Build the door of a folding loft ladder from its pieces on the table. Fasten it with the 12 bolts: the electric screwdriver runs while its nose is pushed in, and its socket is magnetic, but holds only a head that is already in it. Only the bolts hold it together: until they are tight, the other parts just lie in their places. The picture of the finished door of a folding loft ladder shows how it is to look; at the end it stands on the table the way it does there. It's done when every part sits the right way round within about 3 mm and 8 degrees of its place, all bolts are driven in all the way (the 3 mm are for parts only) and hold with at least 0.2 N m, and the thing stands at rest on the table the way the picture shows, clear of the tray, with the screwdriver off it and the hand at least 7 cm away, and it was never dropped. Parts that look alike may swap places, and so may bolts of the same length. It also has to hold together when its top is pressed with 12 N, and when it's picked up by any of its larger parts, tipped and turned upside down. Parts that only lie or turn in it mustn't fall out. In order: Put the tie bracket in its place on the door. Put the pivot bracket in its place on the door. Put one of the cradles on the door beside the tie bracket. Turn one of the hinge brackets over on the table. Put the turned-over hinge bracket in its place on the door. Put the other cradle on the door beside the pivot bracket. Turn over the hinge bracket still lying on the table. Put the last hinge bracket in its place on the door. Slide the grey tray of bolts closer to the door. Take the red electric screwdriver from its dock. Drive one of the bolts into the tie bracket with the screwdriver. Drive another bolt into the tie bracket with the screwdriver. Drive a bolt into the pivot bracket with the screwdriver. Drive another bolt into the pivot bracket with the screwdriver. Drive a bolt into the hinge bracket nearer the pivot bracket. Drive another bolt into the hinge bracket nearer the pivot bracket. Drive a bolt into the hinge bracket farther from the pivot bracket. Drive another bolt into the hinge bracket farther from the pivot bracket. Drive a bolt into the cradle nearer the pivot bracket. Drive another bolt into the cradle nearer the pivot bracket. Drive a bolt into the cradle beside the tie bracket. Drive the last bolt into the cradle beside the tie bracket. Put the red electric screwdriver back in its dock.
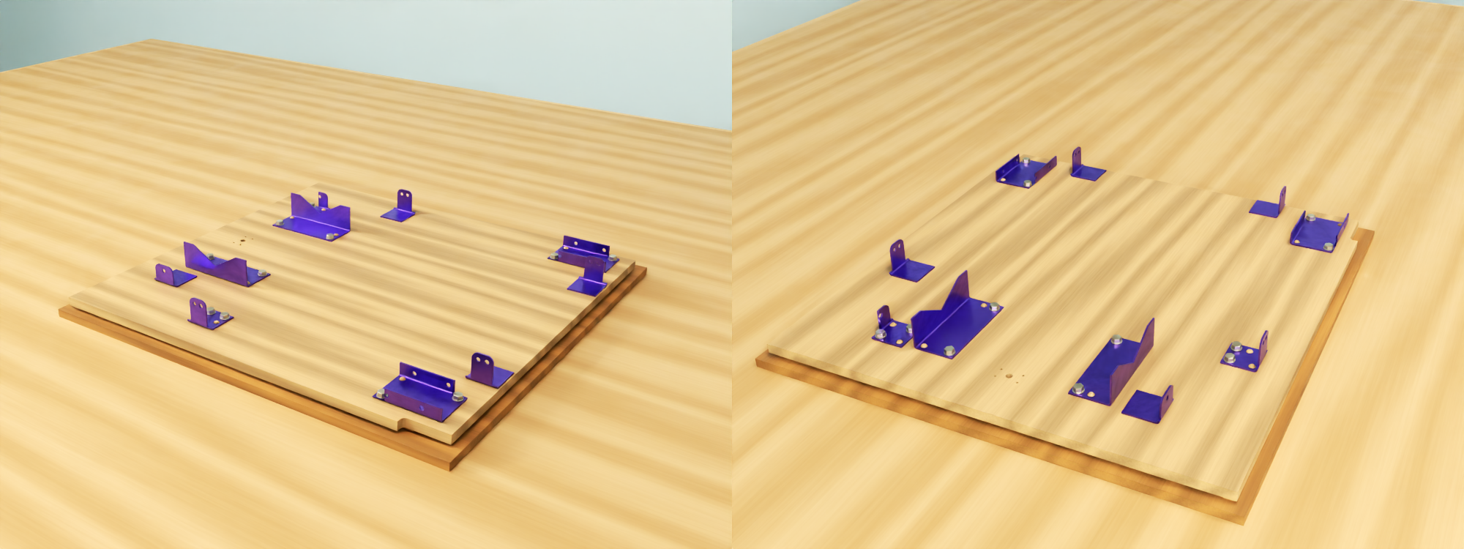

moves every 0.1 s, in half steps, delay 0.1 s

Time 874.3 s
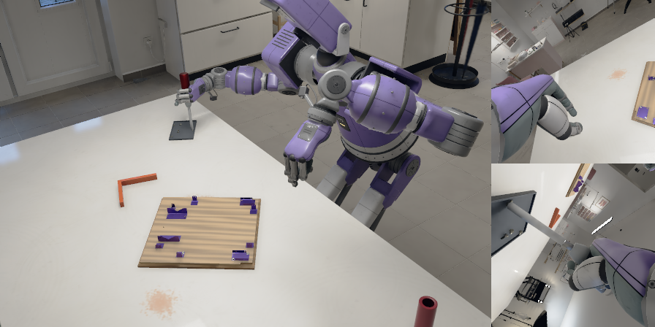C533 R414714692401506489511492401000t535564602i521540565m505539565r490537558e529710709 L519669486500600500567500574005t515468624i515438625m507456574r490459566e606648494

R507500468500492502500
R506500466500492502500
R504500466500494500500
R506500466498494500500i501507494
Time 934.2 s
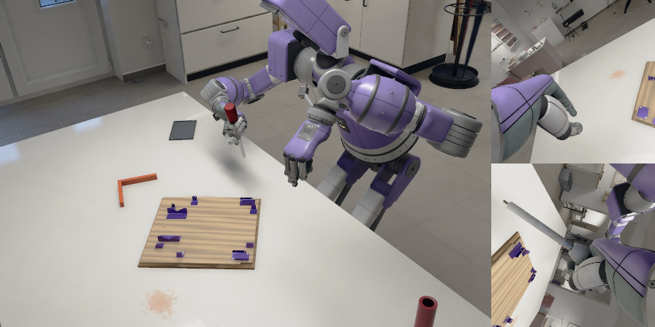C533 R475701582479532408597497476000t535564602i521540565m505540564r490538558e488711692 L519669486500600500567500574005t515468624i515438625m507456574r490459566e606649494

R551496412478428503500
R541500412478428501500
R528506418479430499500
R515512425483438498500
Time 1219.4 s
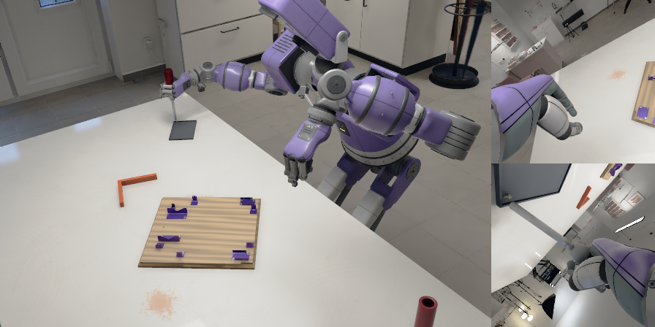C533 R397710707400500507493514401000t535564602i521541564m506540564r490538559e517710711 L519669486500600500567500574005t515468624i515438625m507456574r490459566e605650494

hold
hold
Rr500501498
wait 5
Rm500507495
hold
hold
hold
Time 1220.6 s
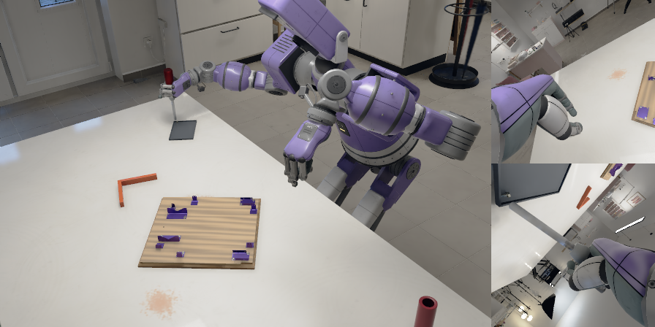C533 R397710707400500507493514401000t535564602i521541564m505540564r490538558e517710711 L519669486500600500567500574005t515468624i515438625m507456574r490459566e605650494

Rm501507496
hold
hold
hold
Ri500507494
hold
Rm499507496
hold
hold
hold
hold
hold
hold
Ri501507494
hold
hold
hold
hold
Rm500508496
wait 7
Ri501507494
R498500499499498496500
R495500497501494494500
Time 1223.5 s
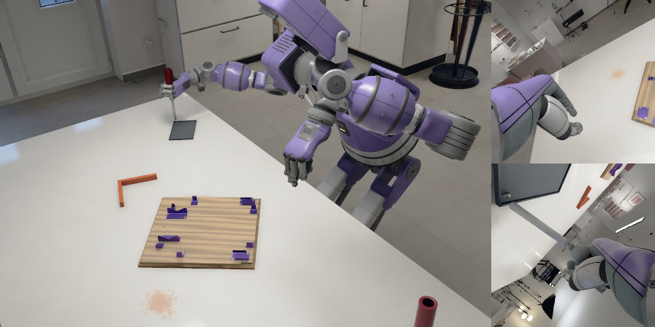C533 R397710707400500507493514401000t535564602i520541564m505540564r490538558e517710711 L519669486500600500567500574005t515468624i515438625m507456574r490459566e605650494

R492502483507486488500
R490504467517478486500
R495510450531470485500
R501516434544464486500
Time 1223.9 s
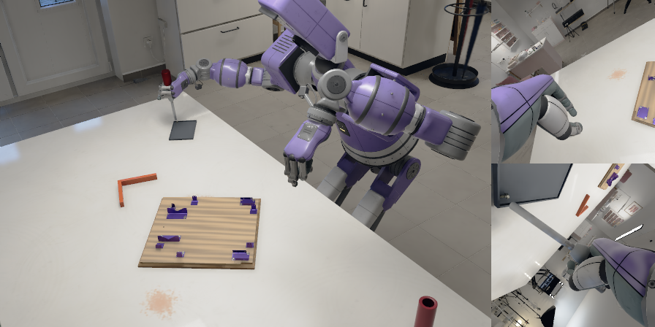C533 R396711703400506498503520402000t535564602i521541564m505540564r490538558e513705713 L519669486500600500567500574005t515468624i515438625m507456574r490459566e605650494

R511522424553460488500m501507496
R519528422556460493500
R530534427557460497500
R538540432558460501500m500507496
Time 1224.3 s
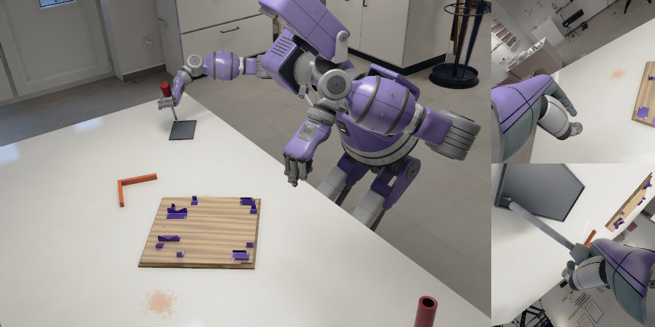C533 R397716687405518476530552420000t535564602i521541564m506540564r490538558e508695717 L519669486500600500567500574005t515468624i515438625m507456574r490459566e605650494

R540542443552462504500e499480506
R541542454545466506500
R535536467534472506500m499507496
R526530478526480504500
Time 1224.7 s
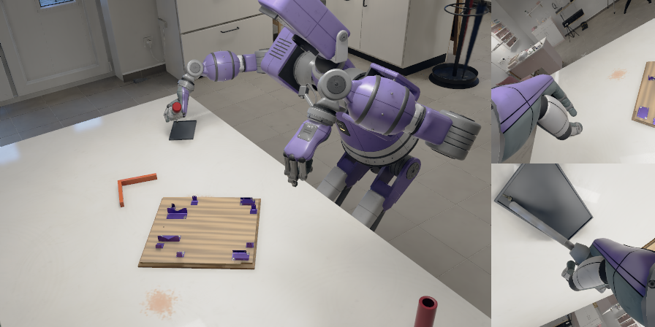C533 R406726674413527459544578456000t535564602i521541564m506540564r490538558e508690719 L519669486500600500567500574005t515468624i515438625m507456574r490459566e605650494

R516520488515490501500
R505512495506496499500
hold
R500500500
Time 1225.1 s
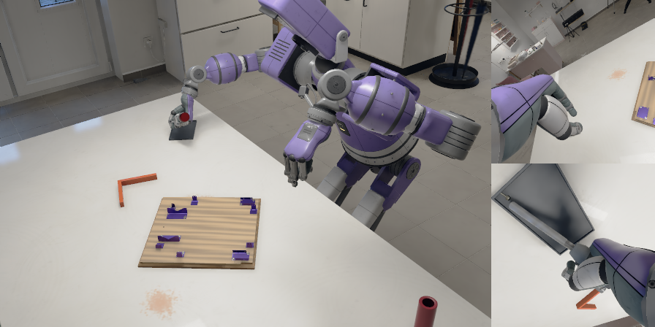C533 R410731670416530455546584470000t535564602i521541564m505540564r490538559e508689719 L519669486500600500567500574005t515468624i515438625m507456574r490459566e605650494

hold
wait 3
R500498500502500500500
hold
hold
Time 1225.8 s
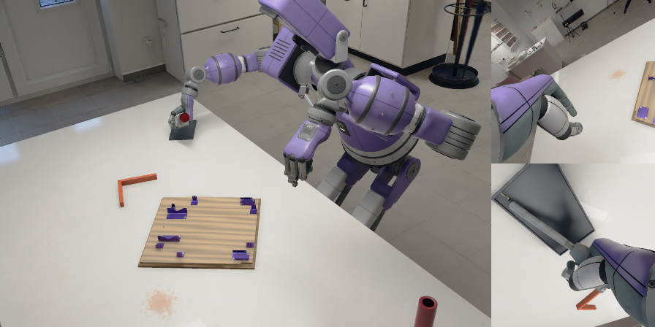C533 R410731670416530455546584470000t535564602i521541564m505540564r490538559e508689719 L519669486500600500567500574005t515468624i515438625m507456574r490459566e605650494

Rr499501498
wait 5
Rr500501498
hold
hold
hold
Rm501507496r501501498
hold
hold
hold
hold
Rm499507495
hold
Rr499502498
hold
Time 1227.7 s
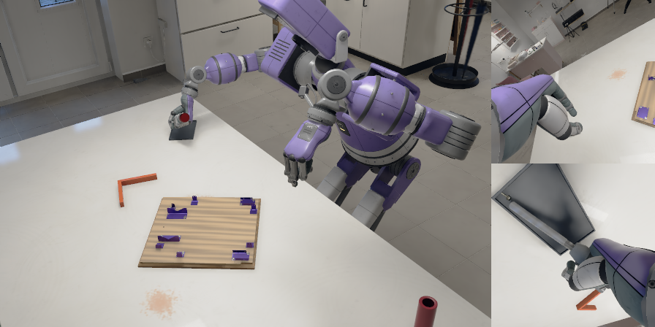C533 R410731670416530455546584471000t535564602i521541564m505540564r490538559e508689719 L519669486500600500567500574005t515468624i515438625m507456574r490459566e605650494

Rm500507496
hold
Rr500501498
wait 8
Rr500501497
hold
hold
hold
R496496501498502499500
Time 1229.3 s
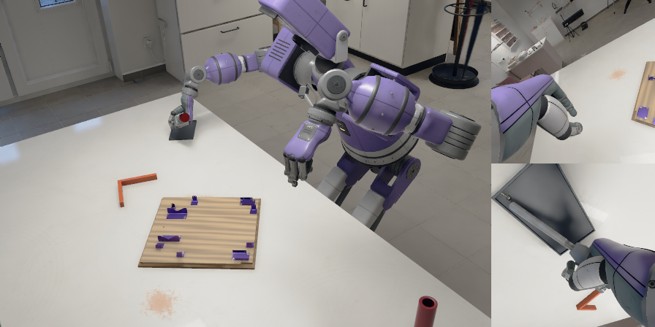C533 R410731670416530455546584471000t535564602i521541564m505540564r490538558e508689719 L519669486500600500567500574005t515468624i515438625m507456574r490459566e605650494

R489492505493508496500
R476484512488520493500r500501498
R464476521481530490500
R454466531473540488500
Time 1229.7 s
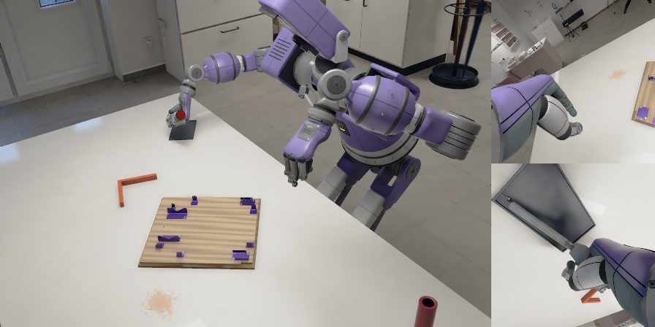C533 R406729672413530461545580461000t535564602i521541564m505540564r490538558e507689719 L519669486500600500567500574005t515468624i515438625m507456574r490459566e605650494

R448462541466548487500
R450460551463552492500
R459462561460552497500
R470466566461552501500
